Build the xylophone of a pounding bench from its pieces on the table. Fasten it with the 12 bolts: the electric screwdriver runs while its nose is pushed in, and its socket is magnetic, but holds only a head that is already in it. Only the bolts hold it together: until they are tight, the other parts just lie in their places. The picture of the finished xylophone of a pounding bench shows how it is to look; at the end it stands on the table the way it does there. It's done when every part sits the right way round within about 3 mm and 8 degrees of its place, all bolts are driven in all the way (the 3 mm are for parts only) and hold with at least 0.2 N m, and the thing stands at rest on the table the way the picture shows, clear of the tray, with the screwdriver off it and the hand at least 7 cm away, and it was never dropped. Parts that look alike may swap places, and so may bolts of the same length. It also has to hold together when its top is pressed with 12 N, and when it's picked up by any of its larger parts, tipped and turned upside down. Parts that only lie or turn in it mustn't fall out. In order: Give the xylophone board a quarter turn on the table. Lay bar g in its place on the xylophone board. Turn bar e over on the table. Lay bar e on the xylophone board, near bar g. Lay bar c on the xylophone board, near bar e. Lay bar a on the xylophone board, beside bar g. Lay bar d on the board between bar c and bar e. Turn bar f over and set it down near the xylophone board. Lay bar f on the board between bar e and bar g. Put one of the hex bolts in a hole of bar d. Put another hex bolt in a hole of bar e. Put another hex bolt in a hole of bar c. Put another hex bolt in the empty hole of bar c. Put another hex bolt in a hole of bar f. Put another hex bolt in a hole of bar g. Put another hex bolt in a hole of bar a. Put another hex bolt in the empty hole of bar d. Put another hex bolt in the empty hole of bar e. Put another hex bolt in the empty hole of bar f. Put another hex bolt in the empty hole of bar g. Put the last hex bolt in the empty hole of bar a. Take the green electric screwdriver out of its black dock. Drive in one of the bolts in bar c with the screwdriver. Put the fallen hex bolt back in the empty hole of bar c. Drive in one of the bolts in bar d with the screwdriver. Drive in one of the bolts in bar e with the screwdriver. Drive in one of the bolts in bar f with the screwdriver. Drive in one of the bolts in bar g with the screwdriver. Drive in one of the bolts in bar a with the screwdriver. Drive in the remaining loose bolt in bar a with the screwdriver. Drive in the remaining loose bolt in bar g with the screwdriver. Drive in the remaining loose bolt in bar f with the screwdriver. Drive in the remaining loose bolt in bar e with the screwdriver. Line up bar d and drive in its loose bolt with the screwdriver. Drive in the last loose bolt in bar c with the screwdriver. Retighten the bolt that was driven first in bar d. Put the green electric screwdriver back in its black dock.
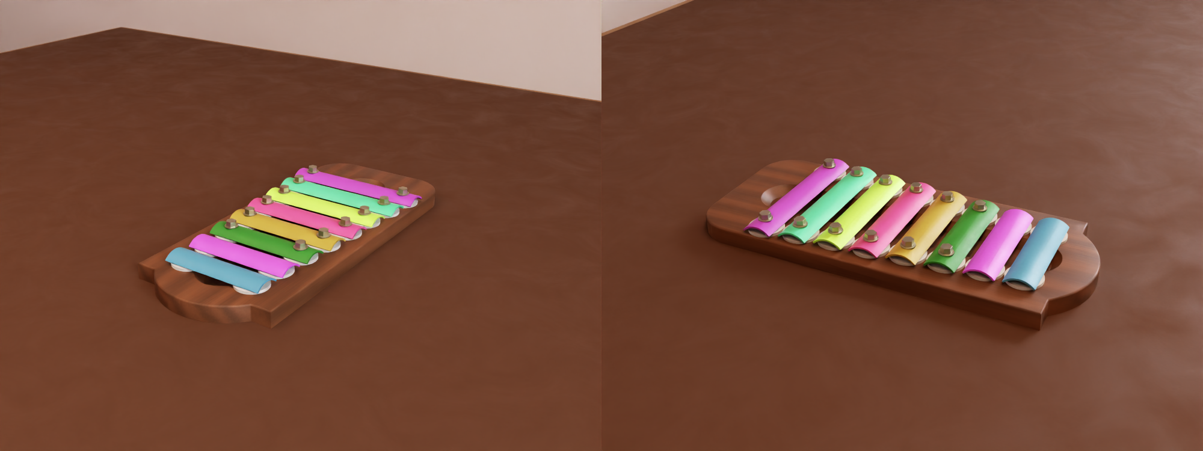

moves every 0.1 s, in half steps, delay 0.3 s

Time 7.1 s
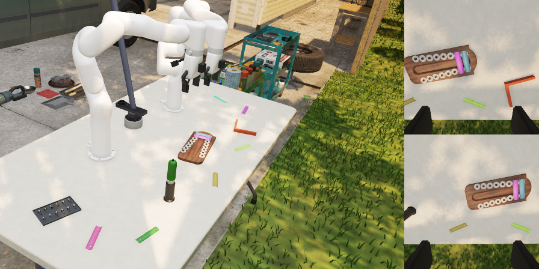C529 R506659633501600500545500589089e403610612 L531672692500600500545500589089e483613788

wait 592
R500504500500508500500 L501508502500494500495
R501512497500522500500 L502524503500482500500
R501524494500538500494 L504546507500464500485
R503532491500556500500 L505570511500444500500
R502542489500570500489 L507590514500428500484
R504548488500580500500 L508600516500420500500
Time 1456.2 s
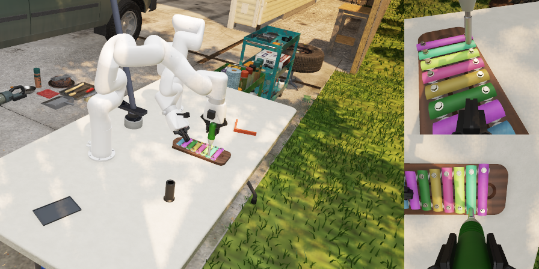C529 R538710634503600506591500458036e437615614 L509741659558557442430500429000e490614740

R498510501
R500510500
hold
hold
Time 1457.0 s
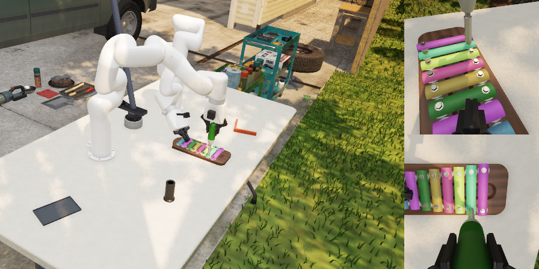C529 R538711634503600506591500458036e437615614 L509741659558557442430500429000e490614740

hold
hold
hold
hold
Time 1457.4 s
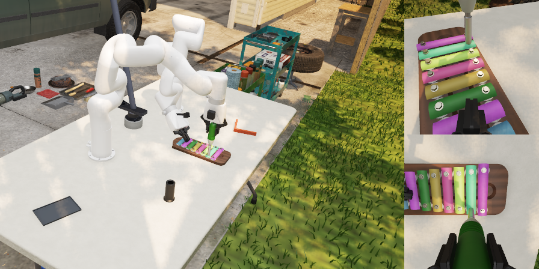C529 R538711634503600506591500458036e437615614 L509741659558557442430500429000e490614740

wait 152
R500504500
R500492500
R500476500
R498464501
R497450495
R494448484
R482460459 L501504504
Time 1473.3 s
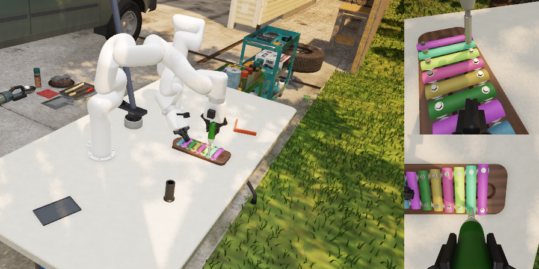C529 R538709634503600506591499458036e436615614 L509741659558557442430500429000e490614740

R470470436 L501496504
R460476418 L501482504
R456476409 L500472500500500500503
R455476407500500500500 L505460504501500502500
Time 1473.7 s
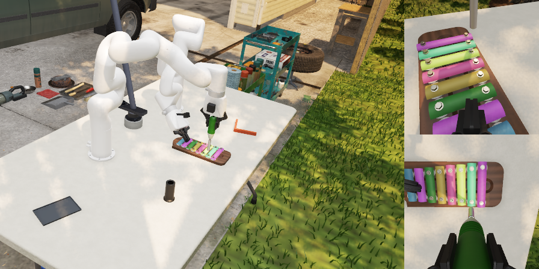C529 R536700630503600506591500458036e431613615 L509741659558557442430500429000e489614740

R451476405 L510452515505500504506
R451476405 L524452529511500509500
R454478406 L540470553518500517512
R456476404 L555480569522500522500
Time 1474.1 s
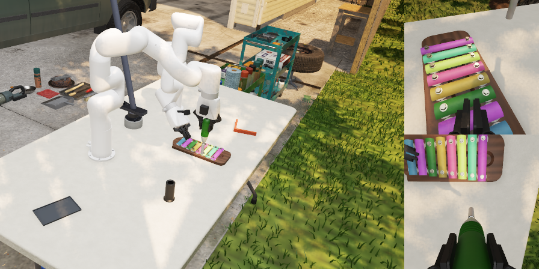C529 R527696612503600506591499458036e421611618 L510736660558558443430500429004e487612746

R457476406 L556484578524500525506
R460480418 L552486571521500524500e471502543
R470484441 L536490551515500519500
R479486454 L530494542514500514500
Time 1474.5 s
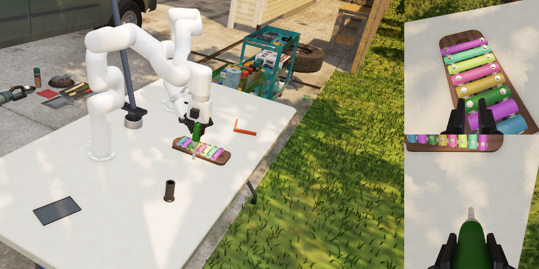C529 R517691592504600506591499458036e415610620 L517728670552569449430501429016e481610763

R480488456 L530490535512500511500
R478488452 L534488537511500512505
R476486449 L537488545512500514500e527508580
R471484442 L538490554515500516500
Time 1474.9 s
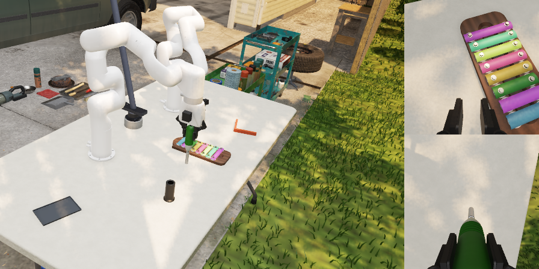C529 R510688578503600506591499458036e413610620 L525726682542581460430501429021e476610770

R466484434 L539490558518500519506
R462482424 L544488567522500522500
R461486423 L555482576524500525506
R470508443 L558482579525500527500
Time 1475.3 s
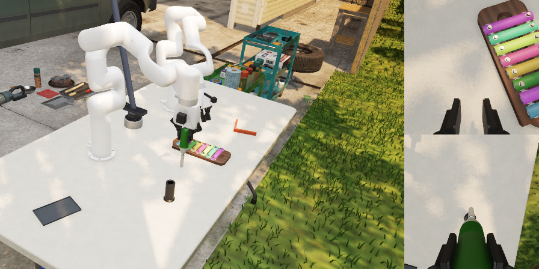C529 R505685567503600505591499458036e413610619 L533723691534589468430501429026e479612784

R485530469 L559482581527500526505e520510523
R494538487500500500500 L556480578525500524500
R498530494 L554480570523498521500
R501518502 L543484553520500516500
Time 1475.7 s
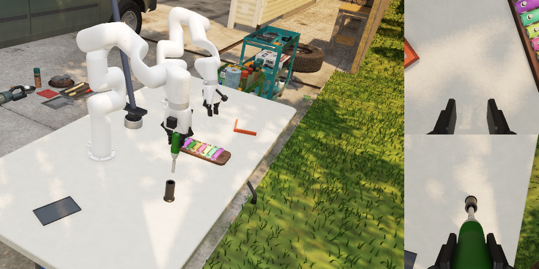C529 R497684553504600506591499458036e413610617 L543721706517597482429499429038e484617797

R501504502 L530490538514500510500
L517496518
L509498506503498501505
L503498501
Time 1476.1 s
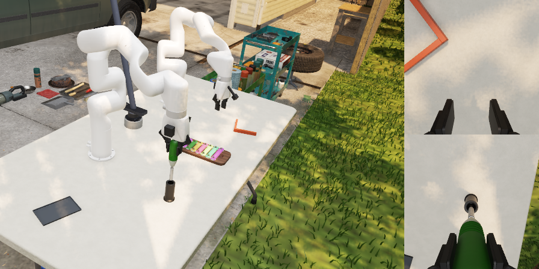C529 R497691551503600506591499458036e414610615 L552717720501600497429499429043e487616796

hold
L500500500502500499500
L500500500502500499497
hold
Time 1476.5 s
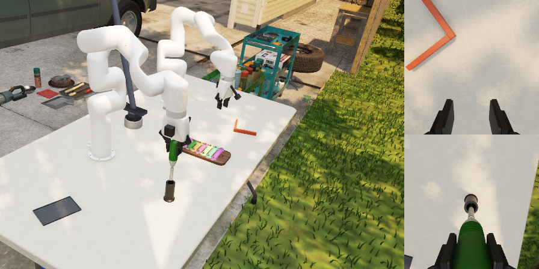C529 R497690551504600506591499458036e414610616 L554717722499600500430499429047e488616795

hold
hold
hold
hold
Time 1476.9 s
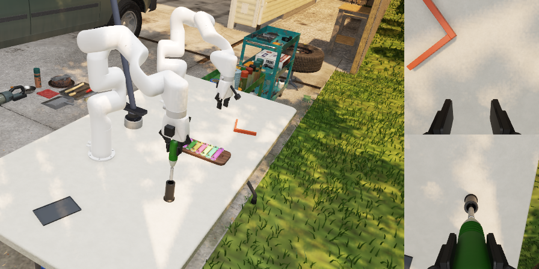C529 R497690551504600506591499458036e414610616 L554717722500600500430500429044e488616794

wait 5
R500504500
R500514500
R498524501
R498526501
R500530500
